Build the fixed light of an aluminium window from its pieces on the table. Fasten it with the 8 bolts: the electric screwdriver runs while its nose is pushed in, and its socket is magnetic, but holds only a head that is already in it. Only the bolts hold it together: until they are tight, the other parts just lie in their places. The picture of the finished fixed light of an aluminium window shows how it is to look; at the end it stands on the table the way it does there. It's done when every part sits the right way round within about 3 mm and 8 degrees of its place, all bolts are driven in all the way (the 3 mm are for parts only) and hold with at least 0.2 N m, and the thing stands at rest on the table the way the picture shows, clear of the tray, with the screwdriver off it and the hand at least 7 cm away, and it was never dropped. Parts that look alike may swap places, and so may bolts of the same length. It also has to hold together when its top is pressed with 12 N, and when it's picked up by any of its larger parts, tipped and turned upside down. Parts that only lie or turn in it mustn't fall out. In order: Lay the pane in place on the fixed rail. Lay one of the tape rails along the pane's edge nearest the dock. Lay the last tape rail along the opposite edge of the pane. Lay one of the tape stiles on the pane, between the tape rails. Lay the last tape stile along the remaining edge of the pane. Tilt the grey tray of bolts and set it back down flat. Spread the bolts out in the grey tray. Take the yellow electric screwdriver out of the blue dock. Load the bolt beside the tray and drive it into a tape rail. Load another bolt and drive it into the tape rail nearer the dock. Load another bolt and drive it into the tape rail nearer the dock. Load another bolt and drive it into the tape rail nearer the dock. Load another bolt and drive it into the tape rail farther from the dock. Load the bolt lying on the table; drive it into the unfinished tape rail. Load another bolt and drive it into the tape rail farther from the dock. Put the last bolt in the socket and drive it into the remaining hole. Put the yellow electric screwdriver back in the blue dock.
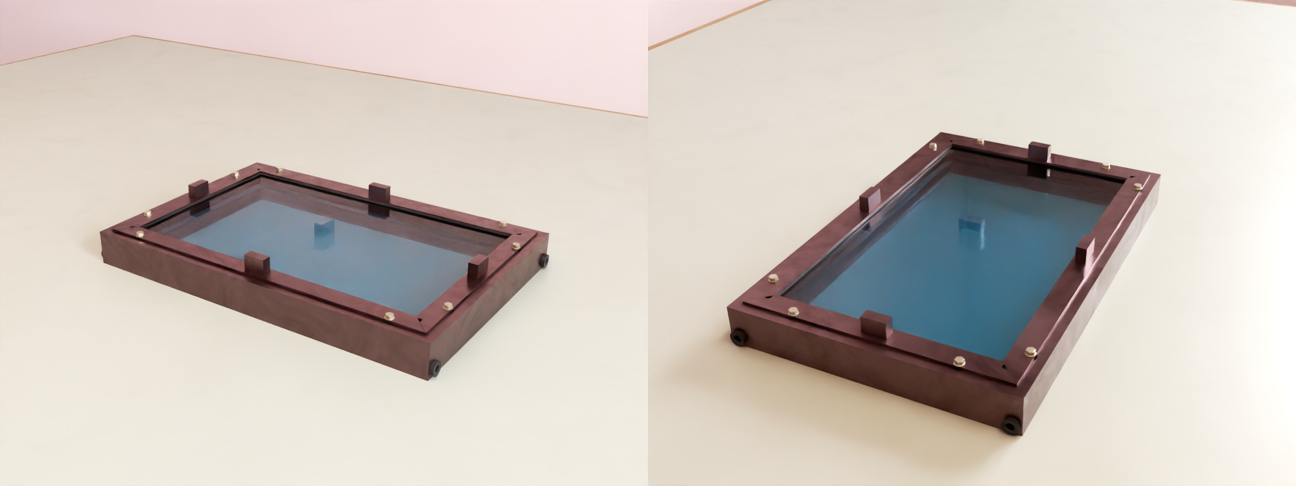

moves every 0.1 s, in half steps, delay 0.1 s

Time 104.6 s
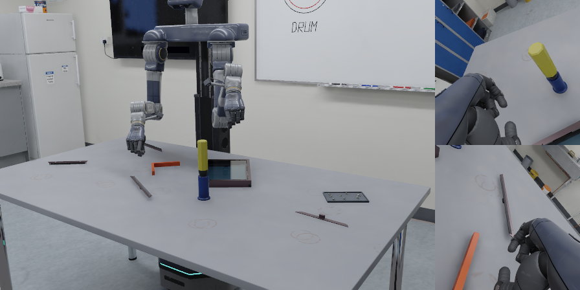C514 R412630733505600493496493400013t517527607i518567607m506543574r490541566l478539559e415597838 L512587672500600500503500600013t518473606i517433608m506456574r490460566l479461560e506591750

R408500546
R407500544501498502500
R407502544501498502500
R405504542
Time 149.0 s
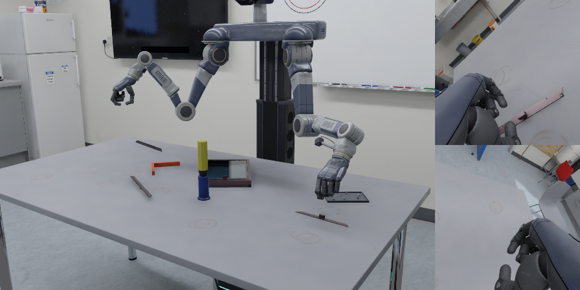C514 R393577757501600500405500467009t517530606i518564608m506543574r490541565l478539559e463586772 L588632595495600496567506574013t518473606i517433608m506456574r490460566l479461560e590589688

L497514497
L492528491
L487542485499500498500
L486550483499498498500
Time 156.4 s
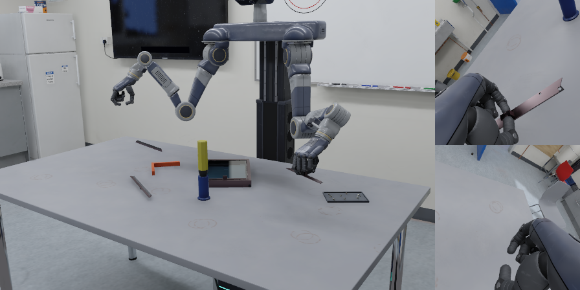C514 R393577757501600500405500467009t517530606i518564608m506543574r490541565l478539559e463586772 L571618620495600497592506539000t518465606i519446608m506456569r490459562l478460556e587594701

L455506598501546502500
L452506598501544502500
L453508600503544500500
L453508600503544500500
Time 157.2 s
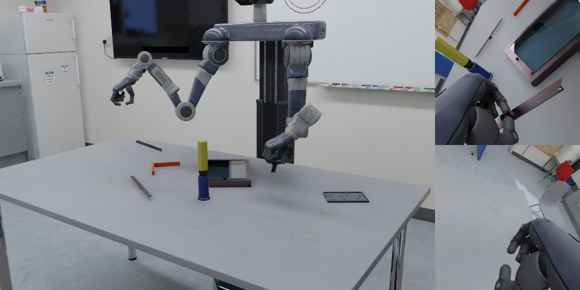C514 R393577757501600500405500467009t517530606i518564608m506543574r490541565l478539559e463586772 L552621660494600501597506478000t518465606i519446608m506456569r490459562l478460556e585597720

L456508594500542500500
L459506594500542500500
L459504597501542502500
L456504597503542500500
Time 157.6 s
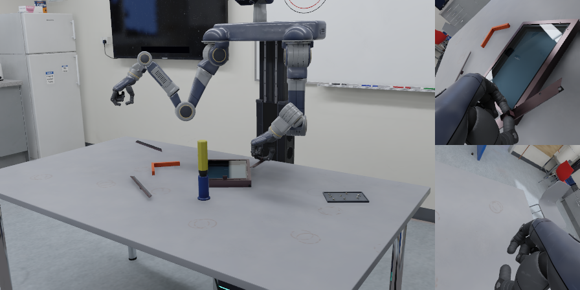C514 R393577757501600500405500467009t517530606i518564608m506543574r490541565l478539559e463586772 L542623681495600502585506448000t518465606i519446608m506456569r490459562l478460556e586597730

L455506595503544500500
L456506597501544502500
L458506599501542502500
L455506598501542502500
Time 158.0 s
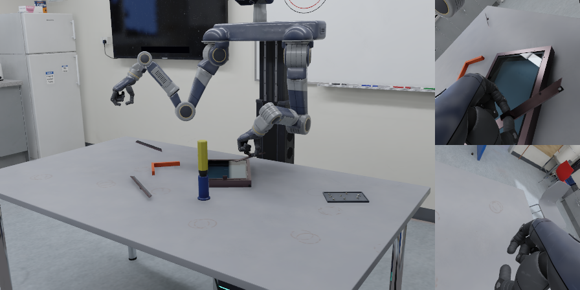C514 R393577757501600500405501467009t517530606i518564608m506543574r490541565l478539559e463586772 L532624702496600505563506423000t518465606i519446608m506456569r490459562l478460556e590596735

L455506598500542500500
L456506597500542500500
L456504594501542502500
L456504594501542502500
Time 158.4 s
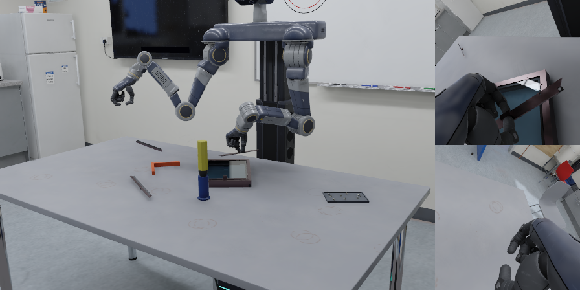C514 R393577757501600500405500467009t517530606i518564608m506543574r490541565l478539559e463586772 L522625724499600505535506407000t518465606i519446608m506456569r490459562l478460556e592597730

L460506592501540502500
L463508586501538502500
L470504570501530502500
L479500546503520503500e458492460
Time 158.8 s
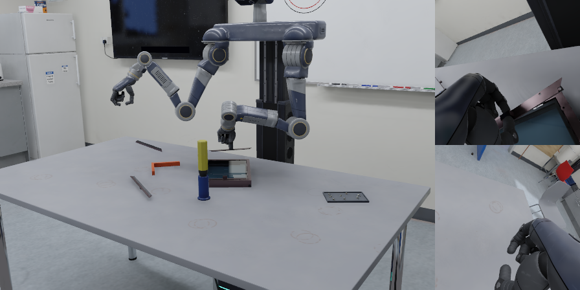C514 R393577757501600500405500467009t517530606i518564608m506543574r490541565l478539559e463586772 L513627744501600505504505400000t518465606i519446608m506456569r490459562l478460556e583597716

L489500525503510503500
hold
hold
hold
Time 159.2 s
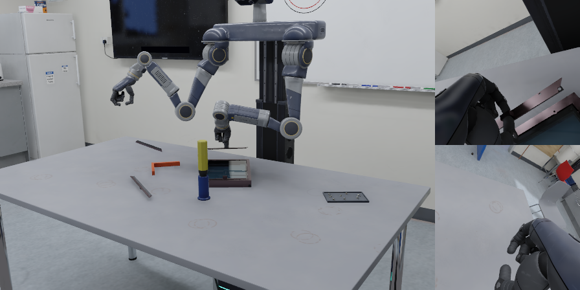C514 R393577757501600500405501467009t517530606i518564608m506543574r490541565l478539559e463586772 L510627751500600506494506400000t518465606i519446608m506456569r490459562l478460556e577596710

hold
hold
hold
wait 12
Lt499498499
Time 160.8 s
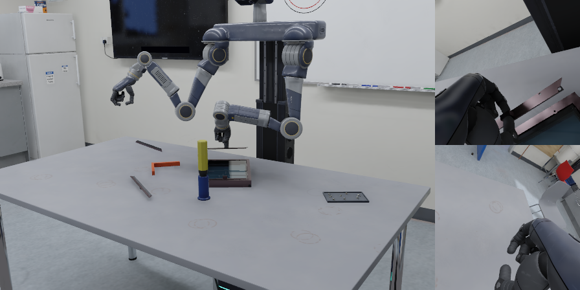C514 R393577757501600500405501467009t517530606i518564608m506543574r490541565l478539559e463586772 L510627751500600506495506400000t518465606i519446608m506456569r490459562l478460556e577596711

hold
hold
Lt500499499
hold
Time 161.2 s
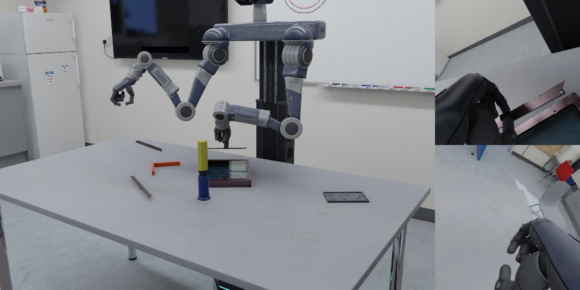C514 R393577757501600500405501467009t517530606i518564608m506543574r490541565l478539559e463586772 L510627751500600506495506400000t517465606i519446608m506456569r490459562l478460556e577596711

hold
hold
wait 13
Lt501499500
hold
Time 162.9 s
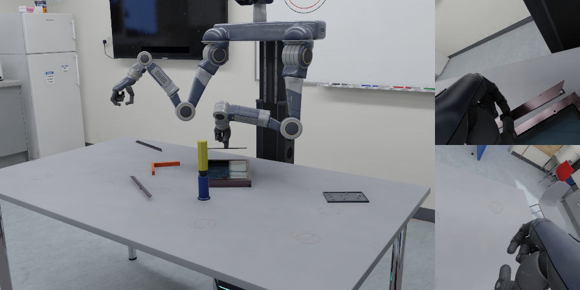C514 R393577757501600500405501467009t517530606i518564608m506543574r490541565l478539559e463586772 L510627751500600506495506400000t517465606i519446608m506456569r490459562l478460556e577596711

hold
Lt500498499
hold
hold
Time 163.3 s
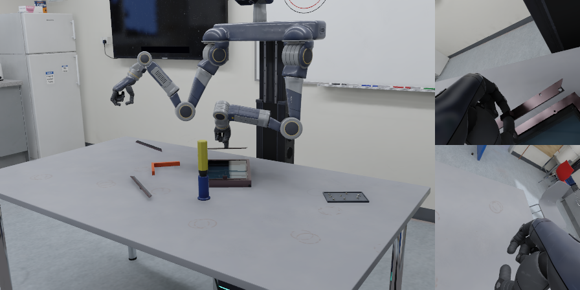C514 R393577757501600500405501467009t517530606i518564608m506543574r490541565l478539559e463586772 L510627751500600506495506400000t518465606i519446608m506456569r490459562l478460556e577596711

hold
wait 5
L502504499
L503518495500498500500
L505532490500494500500
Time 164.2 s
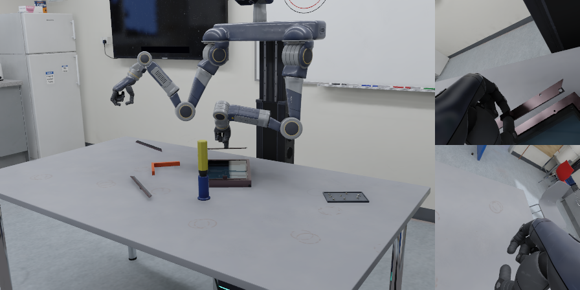C514 R393577757501600500405501467009t517530606i518564608m506543574r490541565l478539559e463586772 L510628750500600506495506400000t518465606i519446608m506456569r490459562l478460556e578596711

L504542489500492500500
L502544487498492501500
L504536492
L502522496
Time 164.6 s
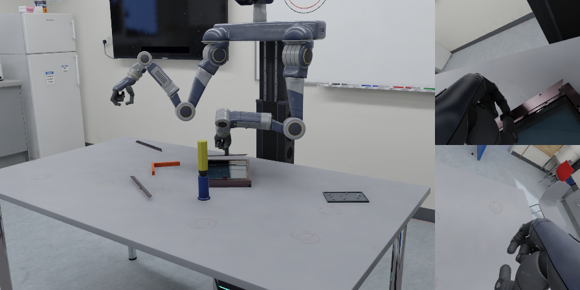C514 R393577757501600500405501467009t517530606i518564608m506543574r490541565l478539559e463586772 L510637748500600506500506400000t517465606i519446608m506456569r490459562l478460556e582597714

hold
L503502500
hold
hold
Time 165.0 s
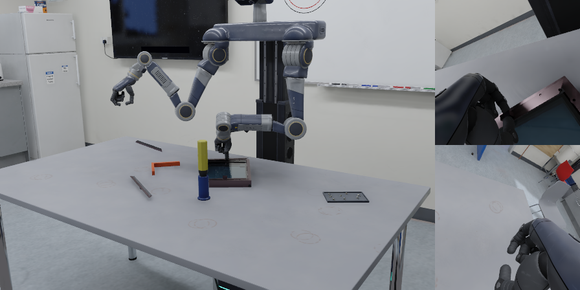C514 R393577757501600500405501467009t517530606i518564608m506543574r490541565l478539559e463586772 L510639748499600506500506400000t517465606i519446608m506456569r490459562l478460556e582597714

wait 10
L500498500
L498500501500502500500
L501502502
L503504500
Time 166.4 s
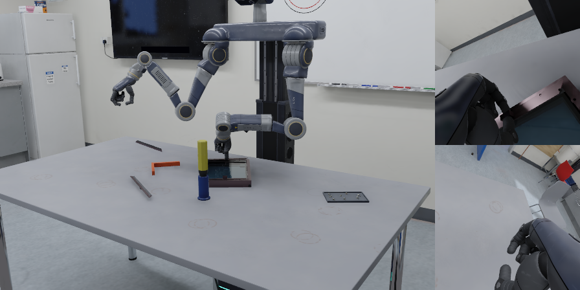C514 R393577757501600500405501467009t517530606i518564608m506543574r490541565l478539559e463586772 L510639748499600506500506400000t517465606i519446608m506456569r490459562l478460556e581597714

L503504500
L501504502
hold
L501500502
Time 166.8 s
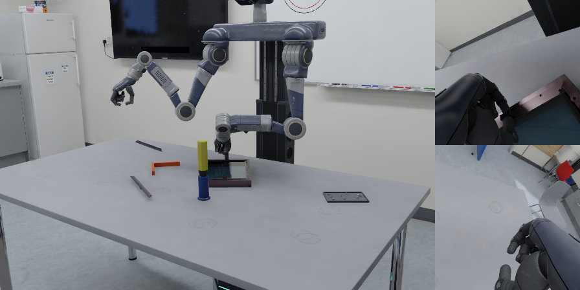C514 R393577757501600500405501467009t517530606i518564608m506543574r490541565l478539559e463586772 L510640748500600506499506400000t517465606i519446608m506456569r490459562l478460556e581597714

L503500503
L503500503
L501500502
hold
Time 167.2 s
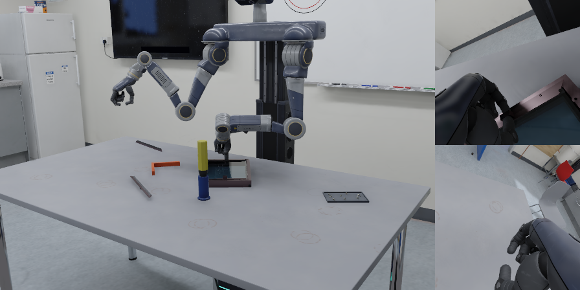C514 R393577757501600500405501467009t517530606i518564608m506543574r490541565l478539559e463586772 L509640748500600506499506400000t517465606i519446608m506456569r490459562l479460556e581597714

hold
L502500499
L502500496
hold
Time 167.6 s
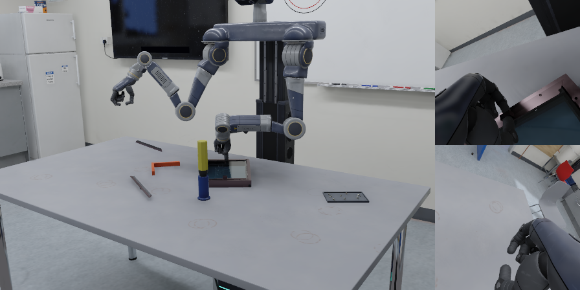C514 R393577757501600500405501467009t517530606i518564608m506543574r490541565l478539559e463586772 L509641748500600506499506400000t517465606i519446608m506456569r490459562l478460556e581597714

hold
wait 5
Lt500499499i500502499
Lt500499500i500501500
Lt500501500i500499500
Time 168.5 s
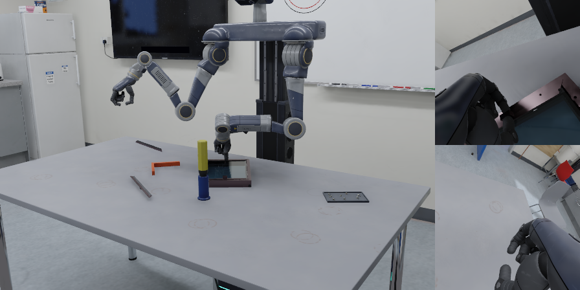C514 R393577757501600500405501467009t517530606i518564608m506543574r490541565l478539559e463586772 L509641748500600506499506400000t517465606i519446608m506456569r490459562l478460556e581597713

Lt500503500i500498500
Lt500504502i499496500
Lt500505501i499494500
Lt500503500i499492500m500500502r500500502l500500502
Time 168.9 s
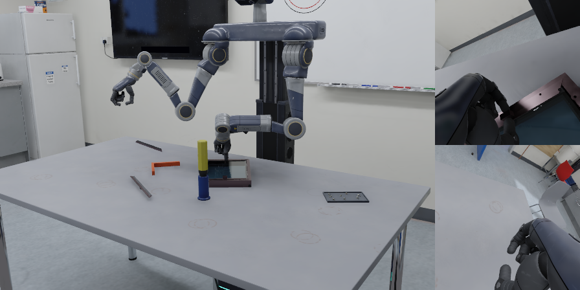C514 R393577757501600500405501467009t517530606i518564608m506543574r490541565l478539559e463586772 L509641748500600506499506400006t517469607i518442608m506456569r490459562l478460556e581597713

Lt500500499
Li500497499m500500502
Lt500499500m500500502r500501502l500501502
Lm500500502r500501502
Lm500500502
Lm500500502
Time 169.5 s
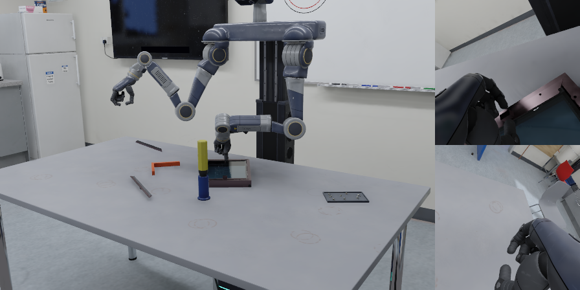C514 R393577757501600500405501467009t517530606i518564608m506543574r490541565l478539559e463586772 L509641748500600506499506400009t517470607i518436607m506456573r490460565l478461559e581597713

hold
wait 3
L503492500
L501480502
L500466503
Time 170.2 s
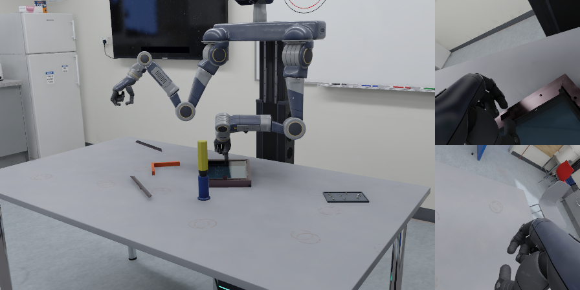C514 R393577757501600500405501467009t517530606i518564608m506543574r490541565l478539559e463586772 L509639748500600506499506400009t517470607i518436607m506457574r490460566l478461559e581597713

L501452507
L503450510502502499500
L505458509
L504472505
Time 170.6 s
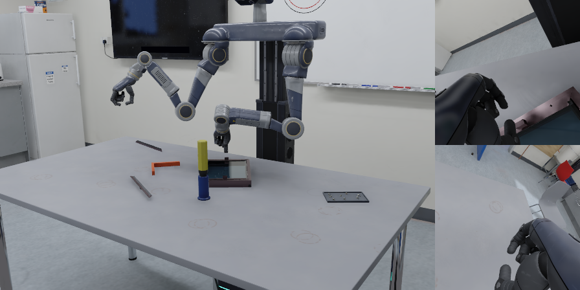C514 R393577757501600500405501467009t517530606i518564608m506543574r490541565l478539559e463586772 L509630749500600506499506400009t517470607i518436607m506457574r490460566l478461559e579596712

hold
hold
hold
L503498500
hold
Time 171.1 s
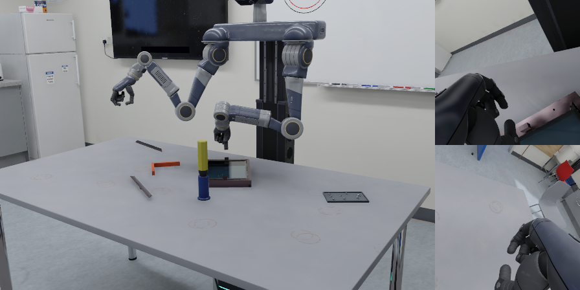C514 R393577757501600500405501467009t517530606i518564608m506543574r490541565l478539559e463586772 L509628750500600507499507400009t517470607i518436607m506457574r490460566l478461559e578596711

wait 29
Rt500499500i500501500
R506504492t500497500i500502500 L503492500
R513514481 L503478500
R519526463500498503500 L505460496500496500500
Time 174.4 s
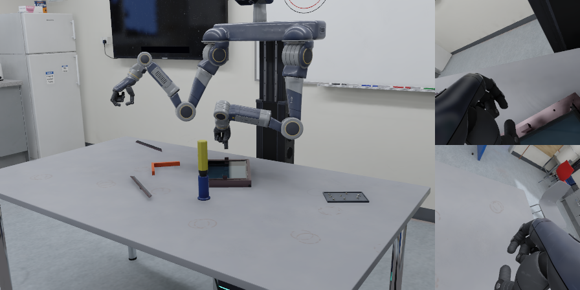C514 R394578756501600500405501467011t517528606i518565608m506543574r490541565l478539559e463586771 L509626750500600507499507400009t517470607i518436607m506457574r490460566l478461559e578596711

R525536445 L509444492500494500500
R528542434500498503500 L521446469500478500500
R532546429 L539460438500458500500
R535548426498498501500 L552470419499446498500
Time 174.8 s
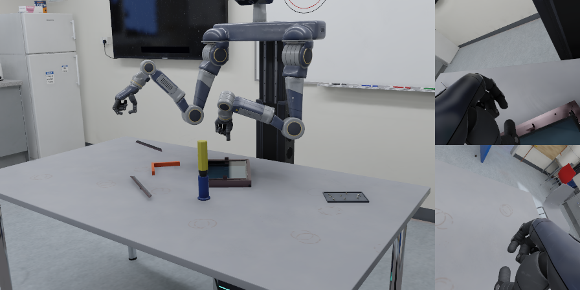C514 R398586743499600500406499466012t517527606i518566608m506543574r490541565l478539559e472590771 L512616744499600507511507401009t517470607i518436607m506457574r490460566l478461559e579596712

R533550425498496501500 L555474417499444498500
R532552423500498503500 L555474417499444498500
R534552422500498503500 L557474415497444497500
R535550424 L556474414497442497500
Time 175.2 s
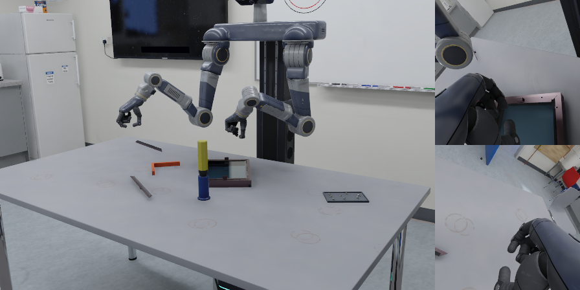C514 R406599724498600500407498464012t517527606i518566608m506543574r490541565l478539559e482594772 L525609724497600506556506417009t517470607i518436607m506457574r490460566l478461559e593596734

R535550426497496503500 L554476412497442497500
R533552425 L556476411497444497500
R532554426500498503500 L556476411497444497500
R532552429500498503500 L554476415499444498500e486502493
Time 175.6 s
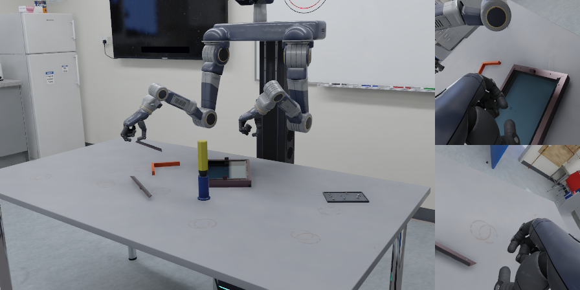C514 R412610710497600499407497463012t517527606i518566608m506543574r490541565l478539559e485595772 L535604707496600503583505444009t517470607i518436607m506457574r490460566l478461559e592595740

R529548431498496501500 L550474419499446498500e495506478
R529546431 L546474422497448497500e497506469
R530546430497498503500 L548478423497448497500e496506467
R527542438 L543482430499452498500
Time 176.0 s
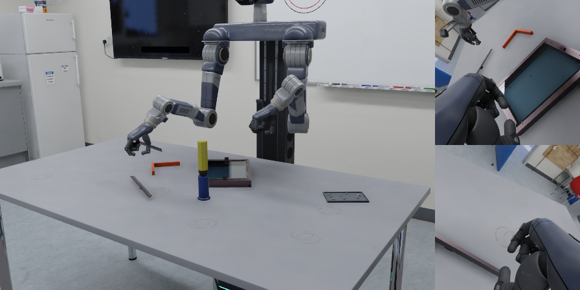C514 R419621694496600498408496461012t517527606i518566608m506543574r490541565l478539559e486594769 L546598689497600501598504481009t517470607i518436607m506457574r490460566l478461559e590596736

R516526460498498501500 L528488453499468498500
R507510481 L516494476499484498500e498502486
R505506490 L510494487499490498500
R506504492 L508494488500490500500
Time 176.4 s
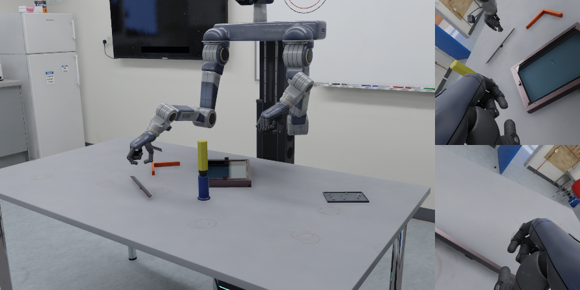C514 R422626686495600498409495460012t517527606i518566608m506543574r490541565l478539559e485593766 L552596680497600500600503502009t517470607i518436607m506457574r490460566l478461559e588597732

R505506490 L511496485500488500500
R505506490 L510496484500490500500e502502490
R505506490 L510496484497490500500
R505506490 L508494485500490500500e507502489
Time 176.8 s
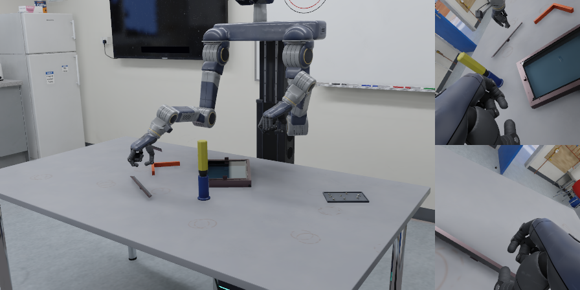C514 R423628683495600498409495460012t517527606i518566608m506543574r490541565l478539559e485593765 L553595676497600500599503510009t517470607i518436607m506457574r490460566l478461559e587597730

R505506490 L511498491502488499500e530500493
R505506490500498503500 L511498488502488499500e565496490
R505506488 L517490473500484500500e584490476
R509510482 L532480445498466501500e600480460
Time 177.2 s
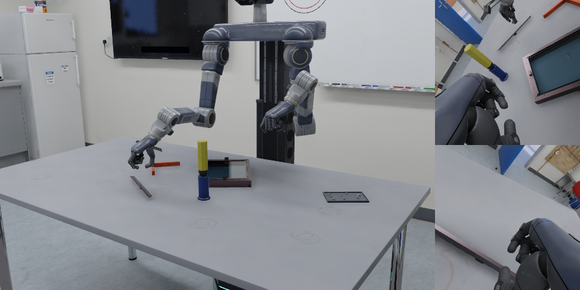C514 R423629681494600498409494459012t517527606i518566608m506543574r490541565l478539559e485593764 L556595673498600501598502519009t517470607i518436607m506457574r490460566l478461559e595597728

R509512479 L544474421499450498500
R505508488 L550472413499444498500
L550472413500442500500
L551474415500442500500
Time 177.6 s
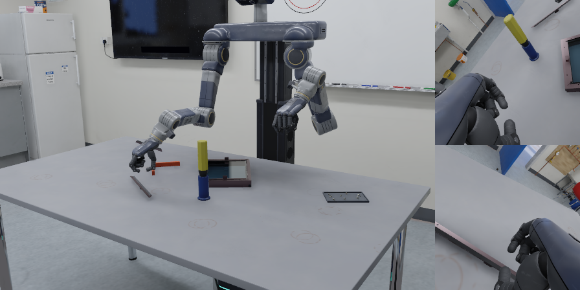C514 R425631677494600498409494459012t517527606i518566608m506543574r490541565l478539559e484592762 L565589656498600500585501553009t517470607i518436607m506457574r490460566l478461559e613592718

L553476416499442498500
L555476420499442498500
L555478420499442498500
L553478416500442497500e537458445
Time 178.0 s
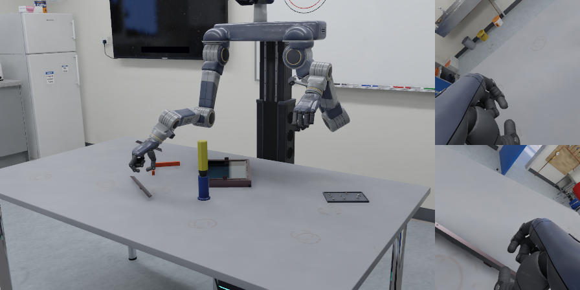C514 R425631678494600498409494459012t517527606i518566608m506543574r490541565l478539559e484592762 L576584637499600500555501584009t517470607i518436607m506457574r490460566l478461559e622586707

L548476415500442497500e549442440
L549476422499446498500
L545480433499454498500
L534484453500466500500
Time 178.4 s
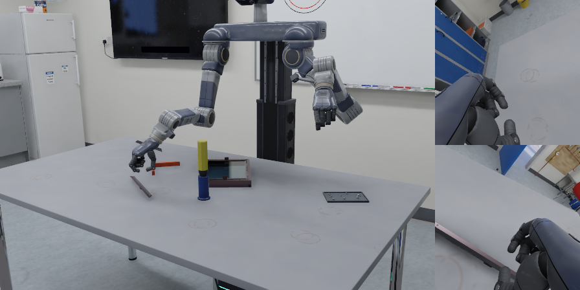C514 R425631677494600498409494459012t517527606i518566608m506543574r490541565l478539559e484592762 L587579619500600500516500599009t517470607i518436607m506457574r490460566l478461559e631575695

L521488472500478500500
L512494490499488498500
hold
hold
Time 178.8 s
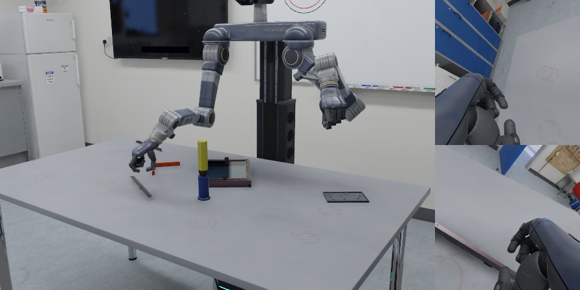C514 R425631677494600498409494459012t517527606i518566608m506543574r490541565l478539559e484592762 L591577613500600500502500600009t517470607i518436607m506457574r490460566l478461559e631571689

hold
hold
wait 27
R496508501t499492502i499508500
R489524496
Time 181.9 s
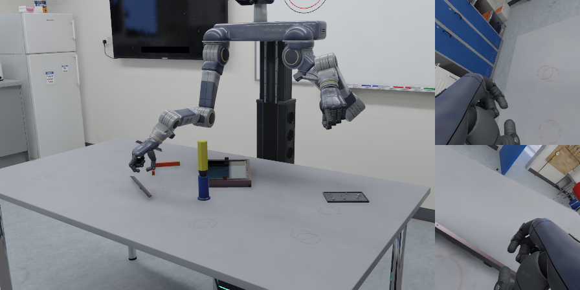C514 R425631677494600498409494459012t517527606i518566608m506543574r490541565l478539559e484592762 L591577613500600500502500600009t517470607i518436607m506457574r490460566l478461559e631571689

R482540494t499493501
R477552491t499498499
R481554493499498498500
R489544496t500500499
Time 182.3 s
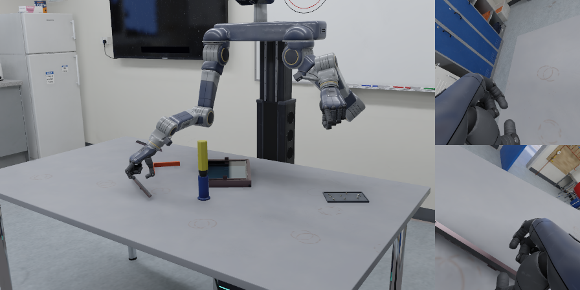C514 R421641675494600498409494459024t516519607i517574608m506543574r490541565l478539559e482590759 L591577613500600500502500600009t517470607i518436607m506457574r490460566l478461559e631571689

R493530501 L500498503
R492514499
R487504498
R485500494
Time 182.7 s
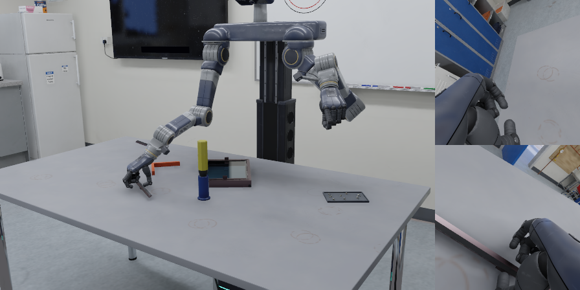C514 R419647675495600497409494458024t516519606i517574608m506543574r490541565l478539559e481590758 L591577613500600500502500600009t517470607i518436607m506457574r490460566l478461559e631571689

R491498489
R501498483
R509498479
R505496481
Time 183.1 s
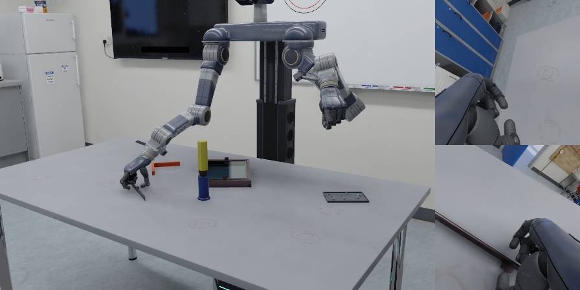C514 R418647671495600497409494458024t516519606i517574608m506543574r490541565l478539559e479587754 L591577613500600500502500600009t517470607i518436607m506456574r490460566l478461559e631571689

R498496486
R492498491
R486498493
R486498496
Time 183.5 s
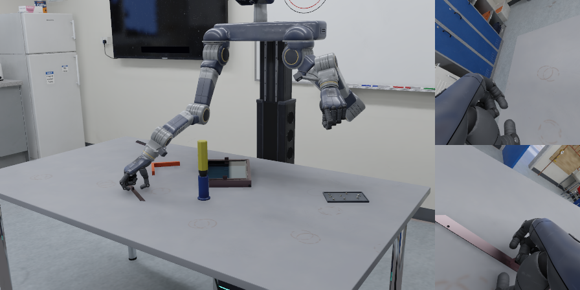C514 R417647668495600497409494458024t516519606i517574608m506543574r490541565l479539559e478586752 L591577613500600500502500600009t517470607i518436607m506456574r490460566l478461559e631571689

R487498498
R487498498
R487496498
R490490498
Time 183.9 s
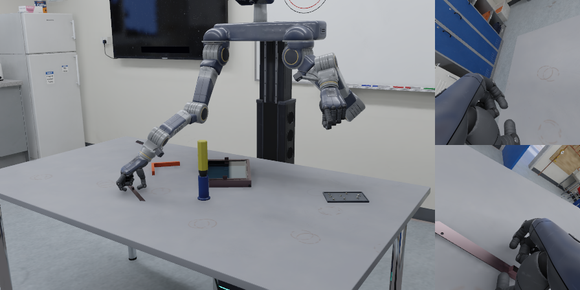C514 R414647667495600498409494458024t516519606i517574608m506543574r490541565l479539559e476584749 L591577613500600500502500600009t517470607i518436607m506456574r490460566l478461559e631571689

R495482504t500504500i500495500
R503470510
R517464520i500495500
R531460534i501495500
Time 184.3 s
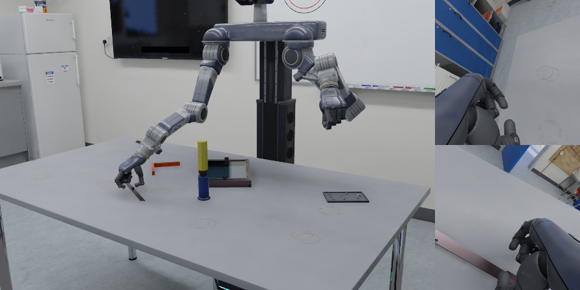C514 R413643667495600497409494458020t516522606i517570608m506543574r490541565l479539559e476584750 L591577613500600500502500600009t517470607i518436607m506456574r490460566l478461559e631571689

R533464540t501503500
R526472533
R515484521t501503500
R506494510t500499500
